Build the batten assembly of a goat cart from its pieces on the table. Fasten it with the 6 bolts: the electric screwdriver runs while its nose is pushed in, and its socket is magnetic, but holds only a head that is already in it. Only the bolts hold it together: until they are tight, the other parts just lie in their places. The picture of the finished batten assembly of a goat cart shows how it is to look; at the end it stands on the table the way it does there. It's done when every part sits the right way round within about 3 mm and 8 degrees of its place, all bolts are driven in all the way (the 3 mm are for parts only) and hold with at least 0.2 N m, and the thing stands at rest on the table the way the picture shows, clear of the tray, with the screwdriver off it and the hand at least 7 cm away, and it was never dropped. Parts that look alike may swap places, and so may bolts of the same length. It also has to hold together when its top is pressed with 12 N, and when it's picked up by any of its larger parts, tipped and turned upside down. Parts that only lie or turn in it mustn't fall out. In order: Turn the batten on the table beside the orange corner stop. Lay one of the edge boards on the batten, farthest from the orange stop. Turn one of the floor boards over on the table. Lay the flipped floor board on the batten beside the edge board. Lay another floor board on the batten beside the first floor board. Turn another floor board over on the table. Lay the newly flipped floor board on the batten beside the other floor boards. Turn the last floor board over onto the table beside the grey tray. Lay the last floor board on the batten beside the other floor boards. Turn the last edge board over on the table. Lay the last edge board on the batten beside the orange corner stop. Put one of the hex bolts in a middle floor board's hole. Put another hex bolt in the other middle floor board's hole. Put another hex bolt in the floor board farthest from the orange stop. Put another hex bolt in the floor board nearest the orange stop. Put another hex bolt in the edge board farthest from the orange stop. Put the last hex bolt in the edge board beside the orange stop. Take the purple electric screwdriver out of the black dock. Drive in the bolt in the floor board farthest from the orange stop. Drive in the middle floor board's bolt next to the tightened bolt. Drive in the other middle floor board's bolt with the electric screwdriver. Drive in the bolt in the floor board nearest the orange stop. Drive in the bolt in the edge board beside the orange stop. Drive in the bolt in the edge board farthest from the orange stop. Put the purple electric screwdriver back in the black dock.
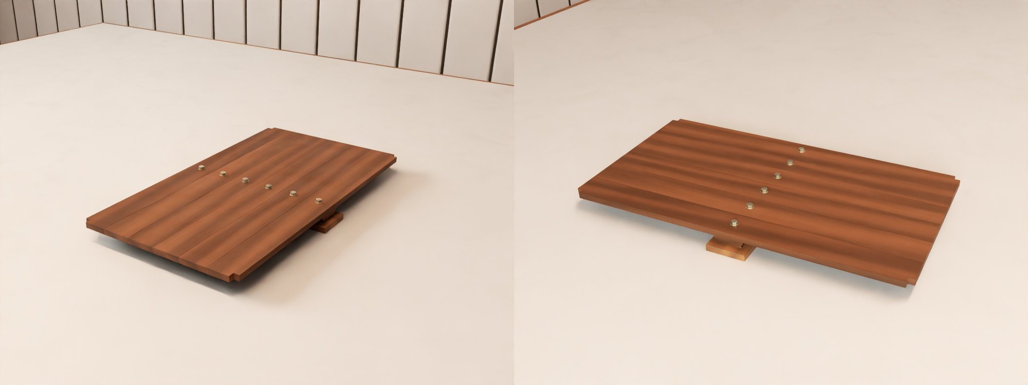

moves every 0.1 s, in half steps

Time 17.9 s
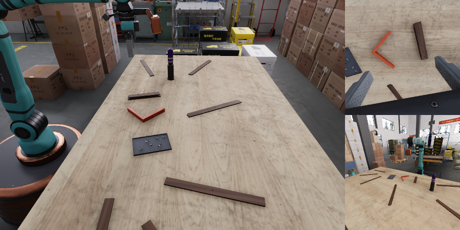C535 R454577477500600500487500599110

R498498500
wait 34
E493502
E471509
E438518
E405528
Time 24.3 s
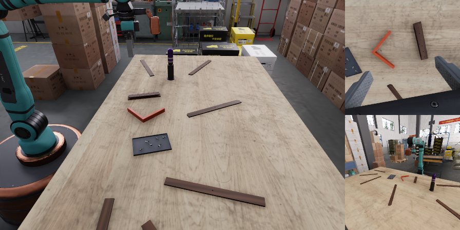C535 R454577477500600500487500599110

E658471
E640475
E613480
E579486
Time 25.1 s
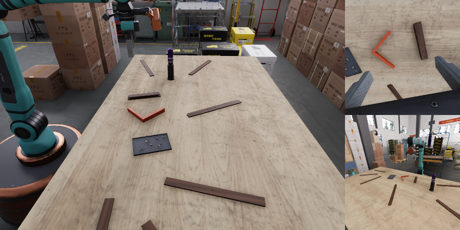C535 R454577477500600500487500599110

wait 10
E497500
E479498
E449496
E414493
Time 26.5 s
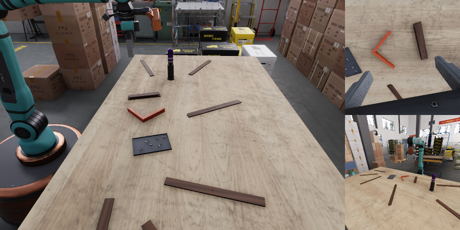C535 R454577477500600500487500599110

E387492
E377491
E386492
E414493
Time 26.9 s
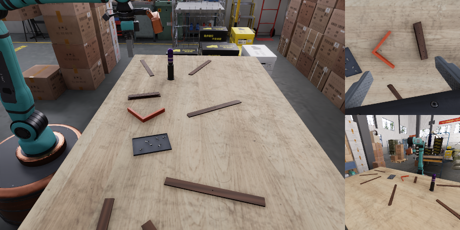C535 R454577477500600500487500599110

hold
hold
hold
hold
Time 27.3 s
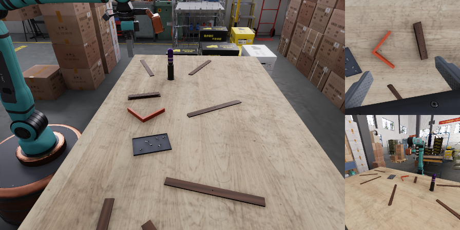C535 R454577477500600500487500599110

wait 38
R498496502
R498486502
R499480504
R504504517
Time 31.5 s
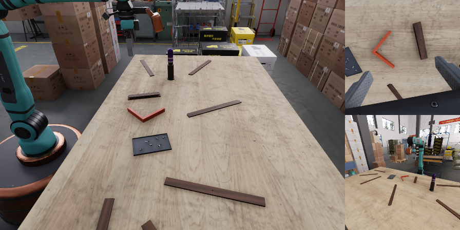C535 R454575478500600500487500599110

R508542529500500500460
R509584537500498500460
R507606539500498500460
R507618541500496498478
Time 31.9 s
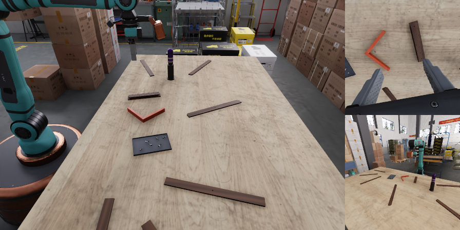C535 R455587483500600500486500599064

R510624546
R511628548500496498500
R511632550500496500500
R507632550
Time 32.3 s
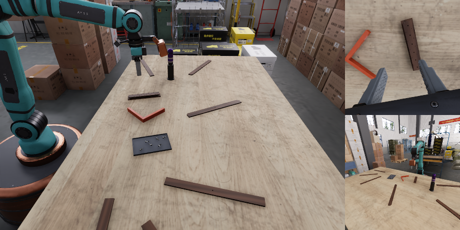C535 R457606490501600500485500599056

R505630545
R504620535502498498500
R502608525
R498578512
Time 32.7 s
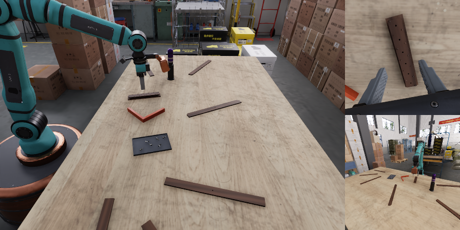C535 R459632498501600500483500599056

R497550506
R496522501
hold
hold
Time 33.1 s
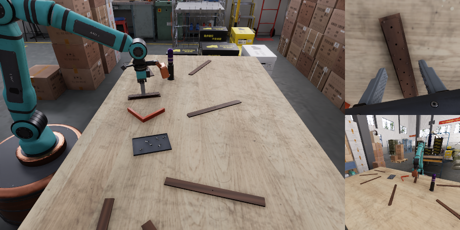C535 R458639499501600501483499599056

hold
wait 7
R500498500500500500503
R500500498
R501502496500498500495
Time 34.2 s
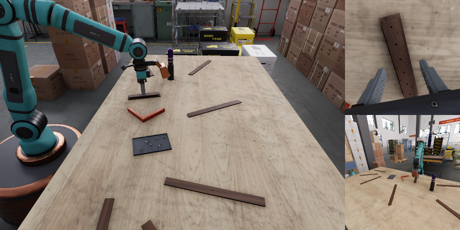C535 R458639499501600501483499599059

R500506498
R500508500
R500510502
R500508500
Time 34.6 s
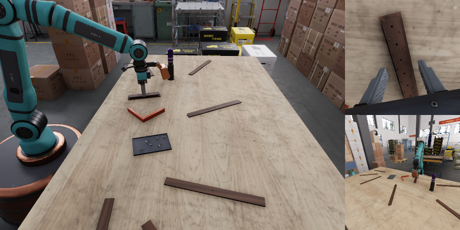C535 R459640499501600501482499598054

R500508500
R500508500
R500510502
R498512502
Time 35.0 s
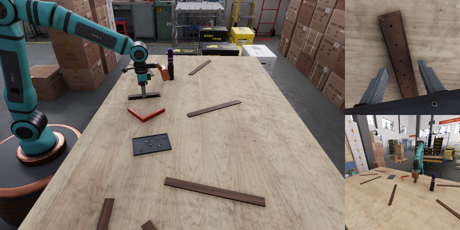C535 R459642499501600501482499598054

R498512502
R498512500
R498510500
R498510500
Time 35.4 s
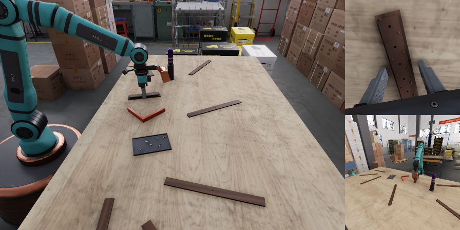C535 R459645499501600501482499598054

R498510498
R498510498
R498508498
R498498500
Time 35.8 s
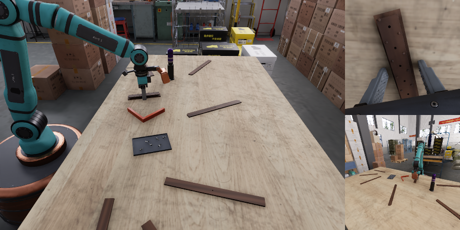C535 R459646499501600501482500598054

hold
hold
hold
hold
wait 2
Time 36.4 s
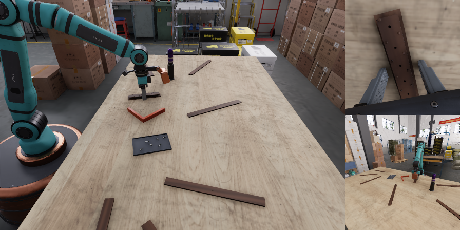C535 R459646499501600501482499598054

R498498500500500500497
hold
R498498502500500500497
hold
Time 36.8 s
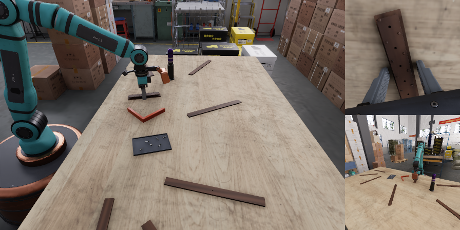C535 R459646499501600501482500598048

R498498500500500500497
R498498500
R498498500500500500497
hold
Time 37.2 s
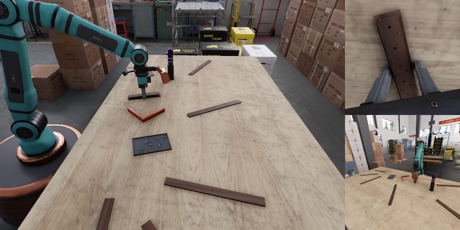C535 R459646499501600501482500598042

R498498500500500500497
hold
R498498500500500500497
hold
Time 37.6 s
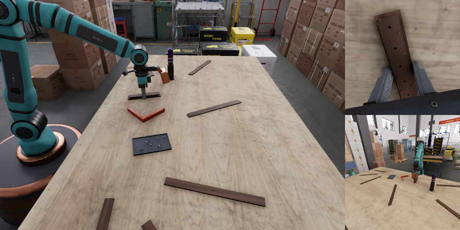C535 R459646499501600500482500598036

R498498500500500500497
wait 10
R498494500500498500500
R498486498500494500500
R496482497500482500500
R494484497500466500500
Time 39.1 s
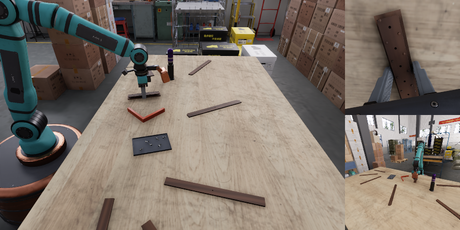C535 R459645499500600501478500598035

R492490498500448500500
R492494500500432500500
R489496500500422500500
R489498499500418500500
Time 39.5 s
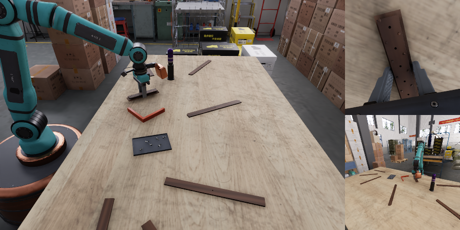C535 R457644498500600500444500583035

R489498498500418500500
R491498498500418500500
R490496498501418499500
R491496497502418499500
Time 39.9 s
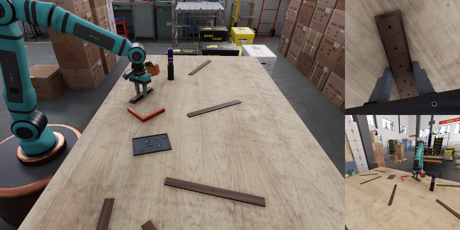C535 R456644498501600500411500545035

R490498498500426500500
R491502499500438500500
R494508499500454502500
R496512499500472500500
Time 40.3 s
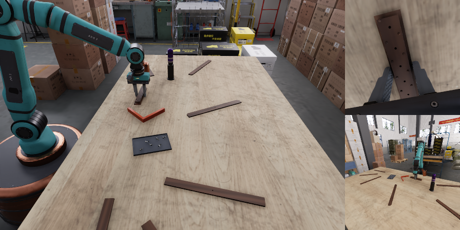C535 R455644498501600501400501506035

R496512498
R496508500500496500500
hold
hold
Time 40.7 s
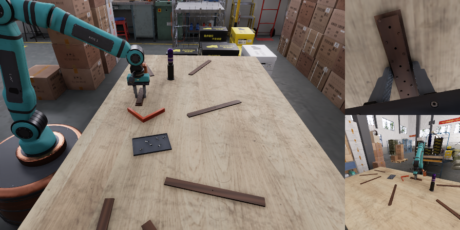C535 R454646498501600501400501500035

hold
hold
R498500500500500500517
hold
hold
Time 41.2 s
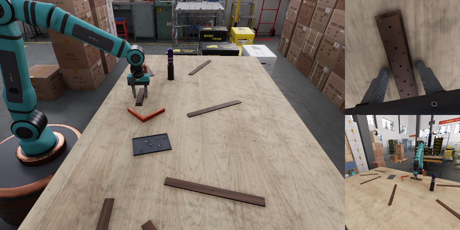C535 R454646498500600500400500500052

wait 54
R498498500
R498488500
R498474500
R504448496500504498500
R514428494500508498497
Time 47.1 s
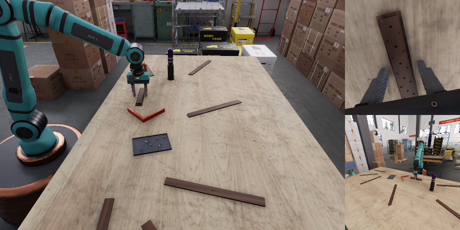C535 R454642498500600500400500500052

R538418488500516500500
R562422483500522500497
R591440474500530500500
R610458468500534500500
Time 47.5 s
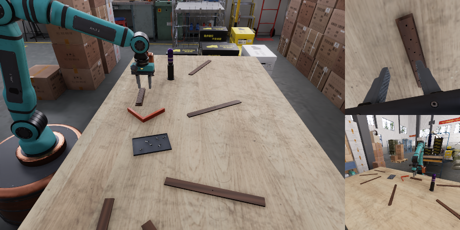C535 R464629495501600501401501512046

R618476459500538500500
R618486456500540500500
R616492454500544498500
R619494457499546498500
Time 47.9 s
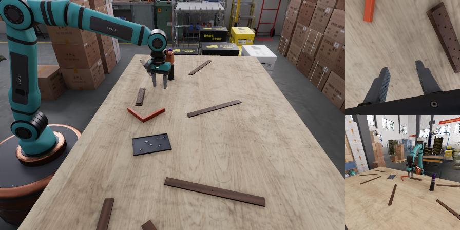C535 R485626488500600501407500536046

R621494458497546499500
R624496458498546501500
R621496458499546498500
R617500459499546498500
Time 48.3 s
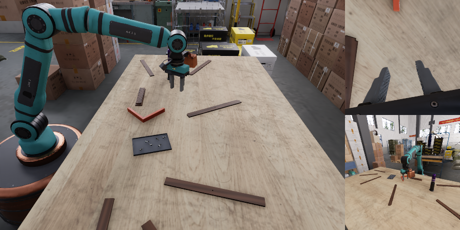C535 R506626480500600501420500561046

R612500462499544498500
R610502464499542499500
R613506465499540499500
R615510465500538497500
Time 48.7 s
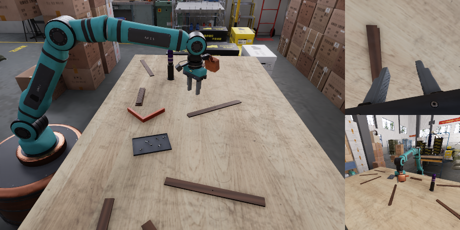C535 R526626474500600500439500579046

R615522465500536500500
R607536466500532500500
R584552473500524500500
R557562482499516497500
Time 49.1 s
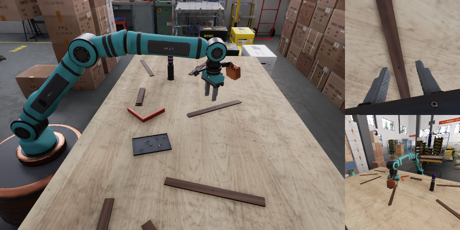C535 R546632468500600501457499590046

R528554493499508497500
R509538500
R501518503
R497506501
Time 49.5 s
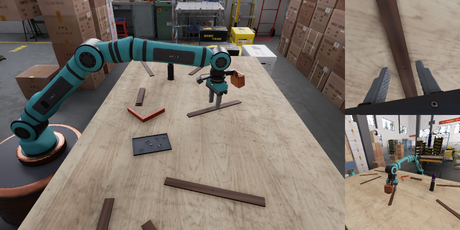C535 R549640467501600500460500592046

hold
hold
hold
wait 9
R499498502500500500497
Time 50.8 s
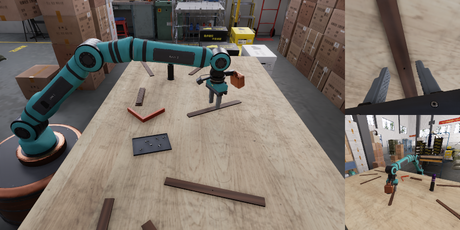C535 R549641467501600500460500592046

R502502505
R504506506
R506508507
R504508506
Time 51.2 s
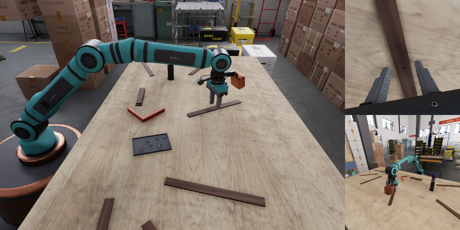C535 R550642467501600500460500592043

R504510506
R503510503500498500503
R501510503
R499508502
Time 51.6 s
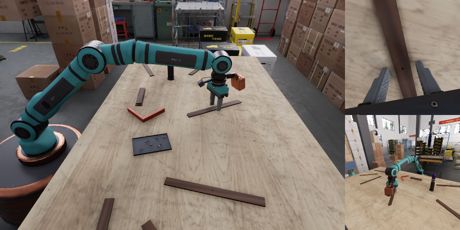C535 R551645468500600500459500591046

R497508501500500500497
R497510501
R498512499
R497510501
R497496501
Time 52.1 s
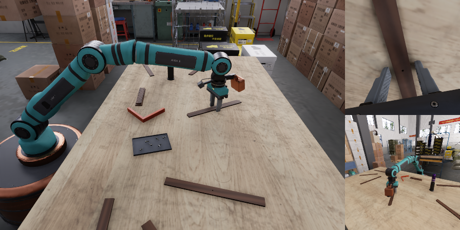C535 R551646468501600500459500591043

hold
R497496501500500500503
R497496501500500500503
R497496501500500500497
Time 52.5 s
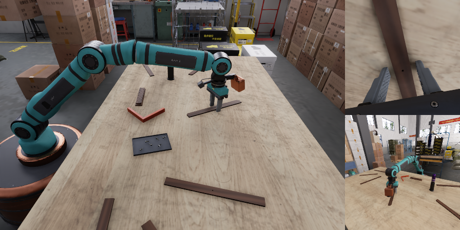C535 R551646468500600500459500591046

hold
hold
R497496501500500500497
R497492501
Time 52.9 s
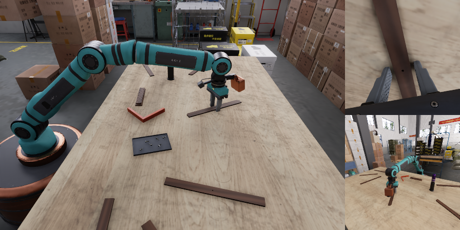C535 R551646468500600500459500591040

R499490502500500500497
hold
R499494502500500500497
hold
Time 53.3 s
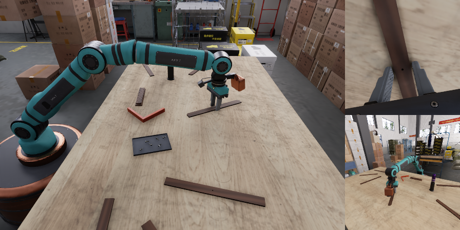C535 R551645468500600500459500591034

R497496501499500497497
hold
R497496501500500500497
hold
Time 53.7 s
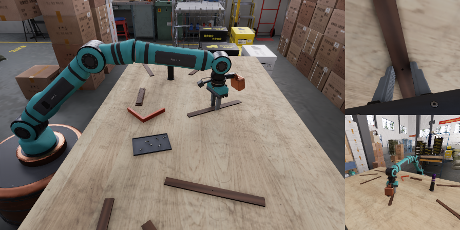C535 R551645468501600500459500591028

R499500502500500500497
R497498501
hold
hold
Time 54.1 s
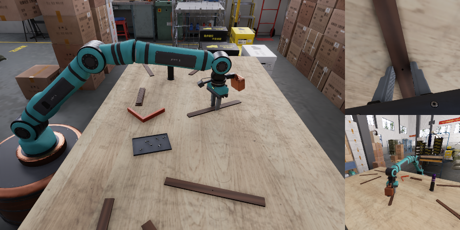C535 R551645468501600500459500591028

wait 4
R497492501
R497482501
R492462503500502500500
R487442505
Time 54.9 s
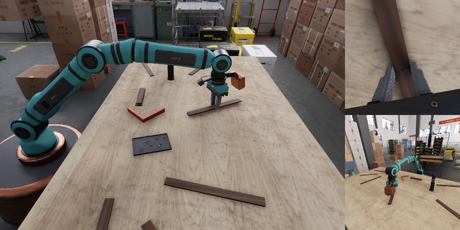C535 R551642468501600500460500592028

R468428512500504500500
R444424523500506500500
R415434535500510500500
R395448543500512500500
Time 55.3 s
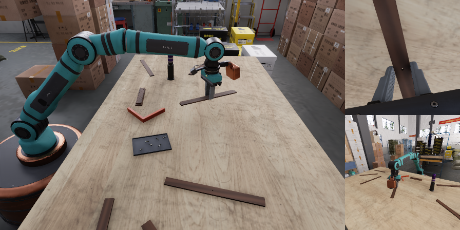C535 R541630472501600500464500593028

R384468546500514500500
R380484546500514500500
R377492548500514500500
R375496547500516500500
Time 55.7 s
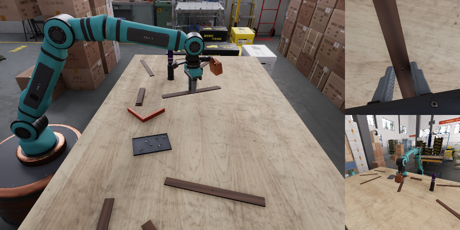C535 R520628480501600500472500596028

R375496547500516500500
R377496544500516500500
R379494546500516500500
R380494549500516502500
